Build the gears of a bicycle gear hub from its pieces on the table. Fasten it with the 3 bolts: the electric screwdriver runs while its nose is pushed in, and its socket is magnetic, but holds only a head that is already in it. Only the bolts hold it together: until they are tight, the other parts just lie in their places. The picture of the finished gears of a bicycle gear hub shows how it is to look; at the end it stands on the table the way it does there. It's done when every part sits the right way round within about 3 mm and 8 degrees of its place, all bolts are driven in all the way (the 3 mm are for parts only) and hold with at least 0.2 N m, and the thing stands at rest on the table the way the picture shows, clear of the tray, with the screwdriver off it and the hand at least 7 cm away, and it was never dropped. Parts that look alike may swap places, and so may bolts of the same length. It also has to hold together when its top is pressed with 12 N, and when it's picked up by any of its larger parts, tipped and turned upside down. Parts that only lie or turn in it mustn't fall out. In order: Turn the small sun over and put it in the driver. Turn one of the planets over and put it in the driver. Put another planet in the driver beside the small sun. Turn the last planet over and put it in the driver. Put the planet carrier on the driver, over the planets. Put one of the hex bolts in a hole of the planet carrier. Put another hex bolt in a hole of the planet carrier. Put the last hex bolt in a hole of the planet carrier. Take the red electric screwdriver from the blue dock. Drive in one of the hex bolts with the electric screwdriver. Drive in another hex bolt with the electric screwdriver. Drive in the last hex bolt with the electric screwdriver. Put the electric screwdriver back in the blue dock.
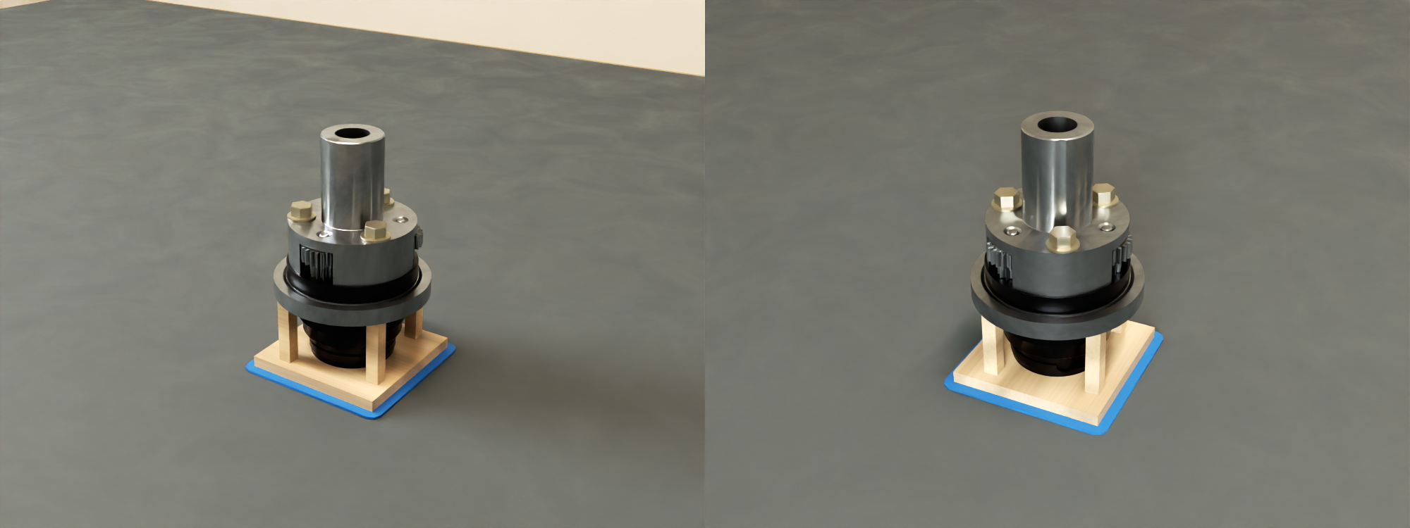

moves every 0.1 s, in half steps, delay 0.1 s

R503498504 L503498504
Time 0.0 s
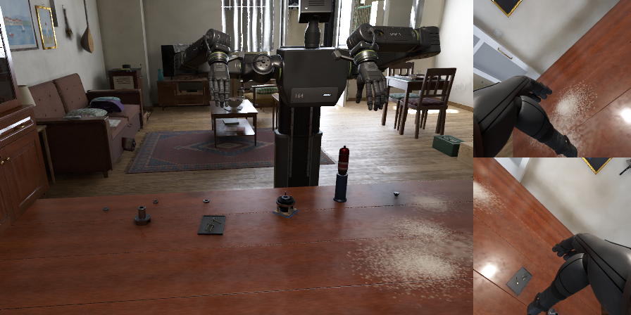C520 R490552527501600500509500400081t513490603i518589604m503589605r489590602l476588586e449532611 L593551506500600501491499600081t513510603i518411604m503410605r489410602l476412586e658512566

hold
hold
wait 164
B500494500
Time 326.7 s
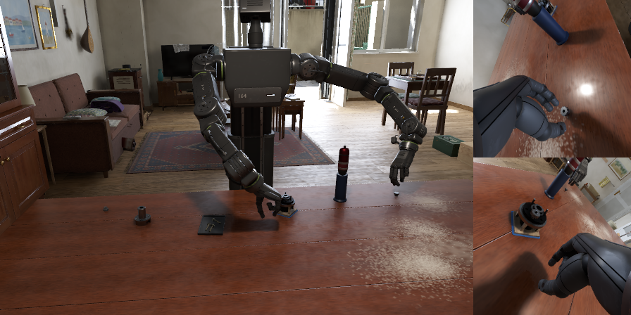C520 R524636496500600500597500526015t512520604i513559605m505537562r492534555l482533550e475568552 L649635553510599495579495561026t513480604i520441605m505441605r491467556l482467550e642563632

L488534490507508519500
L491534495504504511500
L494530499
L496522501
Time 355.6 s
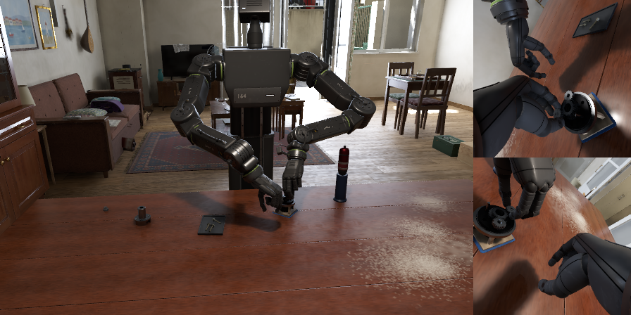C520 R525631496500600500597500475015t512520604i513559605m505537562r492534555l482533550e455573555 L544630519512599489547504588011t514473604i520449605m505450605r492465550l482465545e615574581

L498500502496470503500t500495499
L498500502499470504500
L498500502503486506500t499496499m500503499
L500500502506504509500m500503499
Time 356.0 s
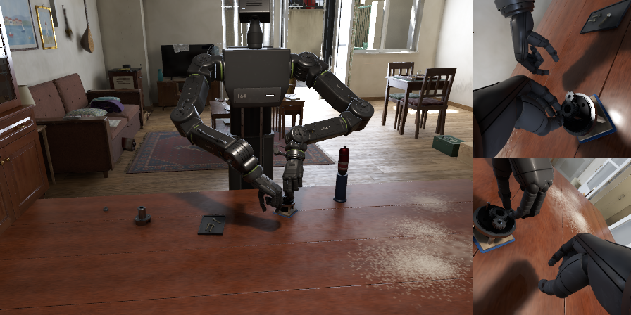C520 R525631496500600500597500475015t512520604i513559605m505537562r492534555l482533550e455573555 L544630519511599490535505594006t514469604i520451605m505451605r492465550l482466545e613576582

L502500502508516511500
L502500502508518511500
hold
hold
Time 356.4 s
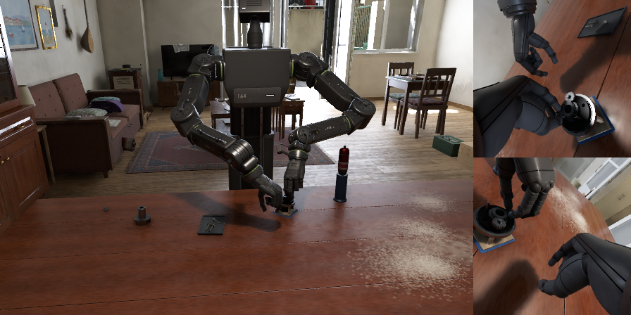C520 R525631496500600500597500475015t512520604i513559605m505537562r492534555l482533550e455573555 L544630519506600493541504591004t513468603i520452604m505452605r492465550l482466545e615575582

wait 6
Lt500501500i500499500m499500500r500500501l501500501
Lt500505501i500496501m500496501r500501503l501501503
Lt500507501i500494501m500493501r500501504l500501504
Lt500507501i500494501m500493501r500501504l500501504
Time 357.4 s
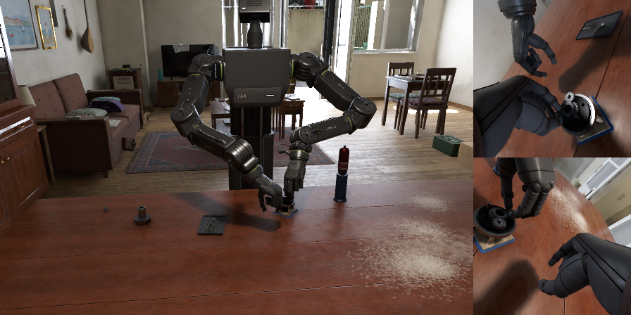C520 R525631496500600500597500475015t512520604i513559605m505537562r492534555l482533550e455573555 L544630519504600494542503591006t513469603i520451605m505452604r492465551l483467546e616575582

Lt500506501m500494500
Lt500503501m500498500l500500501
Lt500501500r500500501
hold
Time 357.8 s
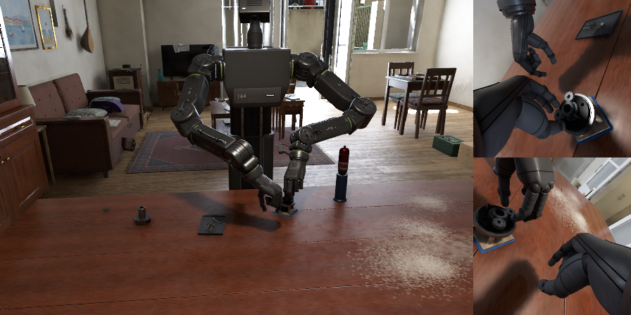C520 R525631496500600500597500475015t512520604i513559605m505537562r492534555l482533550e455573555 L544630519504600494542503591020t513477604i520445606m505444605r492466555l482468550e616575582

L500496502
L500494500
L500488500e501488492
L502484500
L506478499
L510476498
